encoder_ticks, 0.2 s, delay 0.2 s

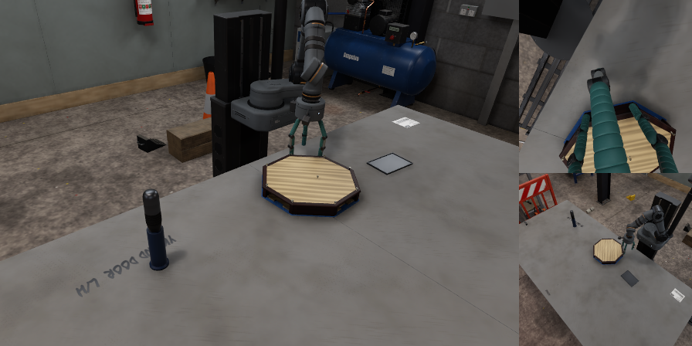R joints -68 110 18 121 -12 47 139, 343 -54 36, -1 0 -100, 21 98 0, 104. Torso joints 608. Base. Camera 1183 -1043 715, -63 58 -52, 66 75 4
1270,3299,2258,3429,1908,2581,3626,104,608,0,0,2048

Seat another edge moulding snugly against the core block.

1271,3298,2259,3427,1908,2580,3624,104,608,0,0,2048
